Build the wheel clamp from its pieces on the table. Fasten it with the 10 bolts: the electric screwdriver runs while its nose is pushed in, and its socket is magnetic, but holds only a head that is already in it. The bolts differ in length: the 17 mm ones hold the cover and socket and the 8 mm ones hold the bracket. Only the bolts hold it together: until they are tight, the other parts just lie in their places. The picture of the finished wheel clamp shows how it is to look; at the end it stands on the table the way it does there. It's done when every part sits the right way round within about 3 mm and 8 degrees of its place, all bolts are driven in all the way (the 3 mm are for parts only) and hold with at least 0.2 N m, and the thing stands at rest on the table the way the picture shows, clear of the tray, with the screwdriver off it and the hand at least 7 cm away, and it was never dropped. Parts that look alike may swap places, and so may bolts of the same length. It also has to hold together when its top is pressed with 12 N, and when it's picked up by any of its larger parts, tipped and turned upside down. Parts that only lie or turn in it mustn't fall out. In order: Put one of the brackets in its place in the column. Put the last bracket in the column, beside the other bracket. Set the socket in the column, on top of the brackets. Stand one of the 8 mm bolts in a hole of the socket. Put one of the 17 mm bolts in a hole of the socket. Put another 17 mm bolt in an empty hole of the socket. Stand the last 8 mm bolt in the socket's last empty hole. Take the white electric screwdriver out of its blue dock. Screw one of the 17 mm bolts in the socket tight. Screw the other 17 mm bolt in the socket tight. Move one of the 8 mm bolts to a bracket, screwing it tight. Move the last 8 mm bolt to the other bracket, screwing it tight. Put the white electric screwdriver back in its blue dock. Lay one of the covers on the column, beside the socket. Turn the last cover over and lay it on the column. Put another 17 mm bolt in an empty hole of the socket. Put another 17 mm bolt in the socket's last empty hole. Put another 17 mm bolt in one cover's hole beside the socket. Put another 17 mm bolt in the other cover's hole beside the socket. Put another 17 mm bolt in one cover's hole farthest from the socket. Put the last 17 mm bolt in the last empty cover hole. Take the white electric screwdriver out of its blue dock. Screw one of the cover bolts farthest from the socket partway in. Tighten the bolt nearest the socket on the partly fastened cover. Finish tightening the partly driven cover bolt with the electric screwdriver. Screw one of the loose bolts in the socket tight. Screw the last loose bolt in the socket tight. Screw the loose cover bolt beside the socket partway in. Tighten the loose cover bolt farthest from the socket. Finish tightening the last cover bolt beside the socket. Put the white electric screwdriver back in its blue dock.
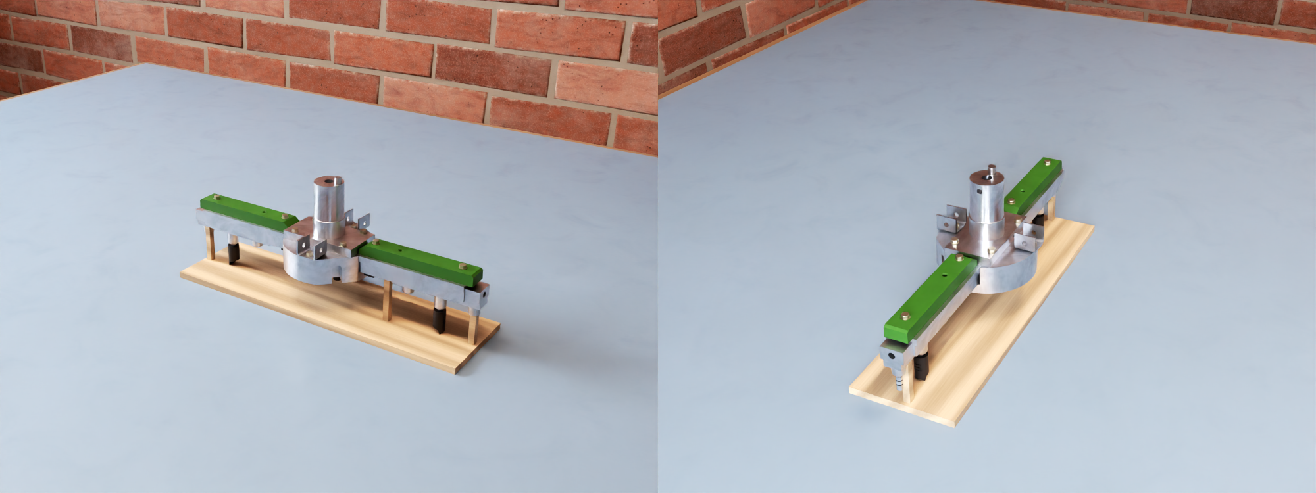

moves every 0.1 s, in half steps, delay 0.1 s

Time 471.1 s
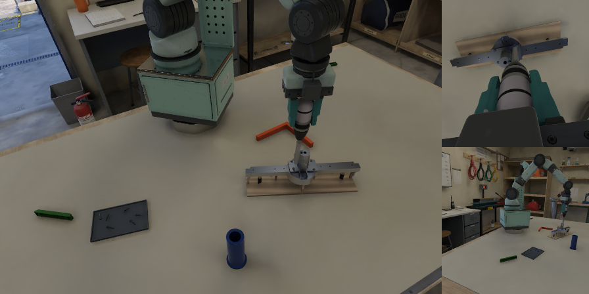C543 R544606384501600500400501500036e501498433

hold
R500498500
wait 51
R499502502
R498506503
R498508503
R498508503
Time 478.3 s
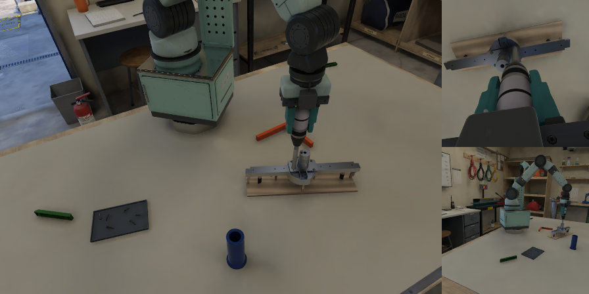C543 R543612385501600500400501500036e502500431

hold
hold
hold
hold
hold
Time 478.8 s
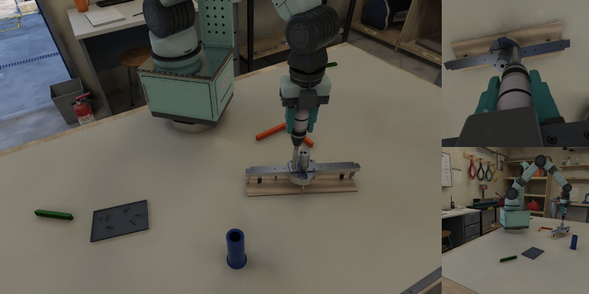C543 R543612385501600500400501500036e502500431

R500500500
hold
R502502501
hold
R503502499
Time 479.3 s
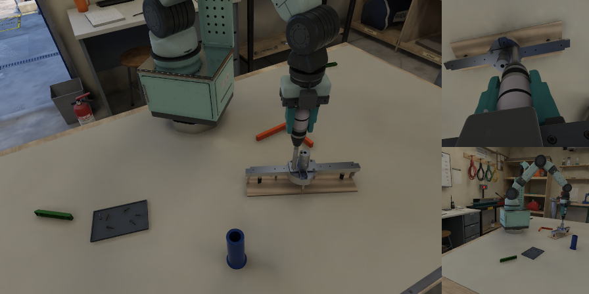C543 R543612385500600500400500500036e502500431

R503498499
R502498501499500502500
R502500501
hold
R498500499
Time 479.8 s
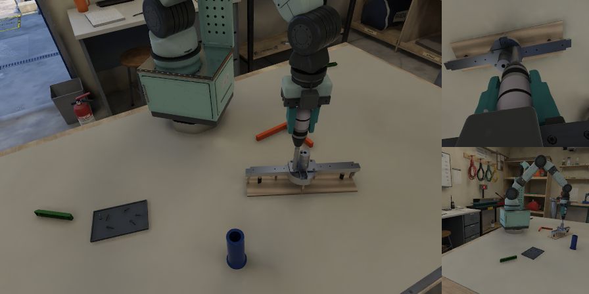C543 R544612385500600499400500500036e503500432

hold
hold
hold
hold
hold
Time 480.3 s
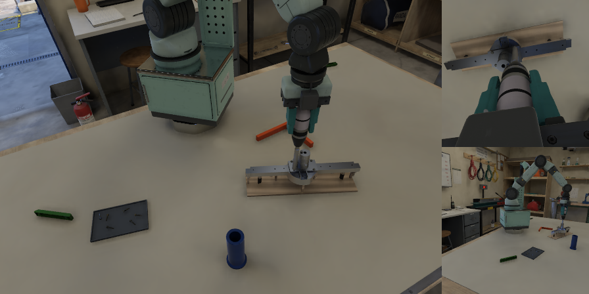C543 R544612385500600499400500500036e503500431

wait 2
R500502500
R500506500
hold
R500506500
hold
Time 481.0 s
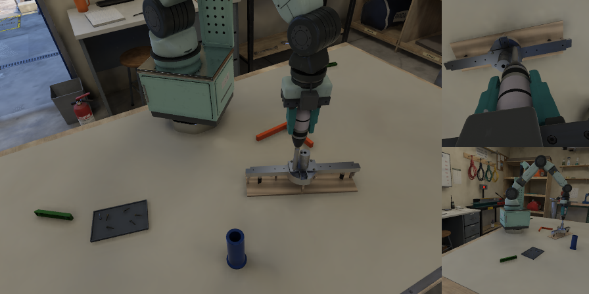C543 R544613385500600499400500500036e503501431

R500506500
hold
R500508500
hold
hold
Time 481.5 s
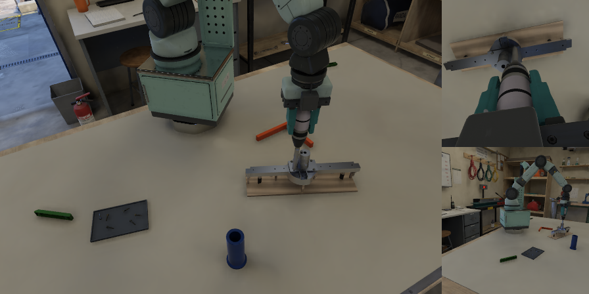C543 R544613385500600499400500500036e503501431

hold
hold
R498508499
hold
hold
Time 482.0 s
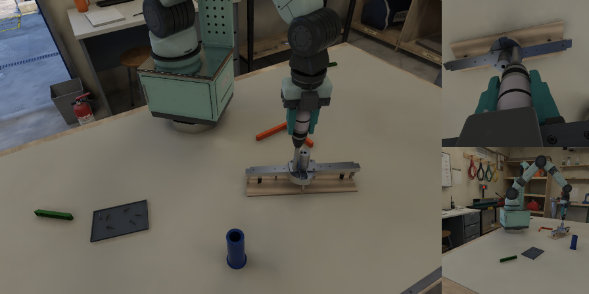C543 R544613385500600500400500500036e503501431

hold
hold
R500508500
hold
hold
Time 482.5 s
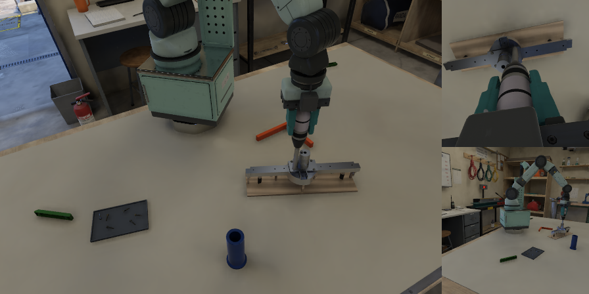C543 R544613385500600500400500500036e503501431

hold
hold
hold
R500508500
hold
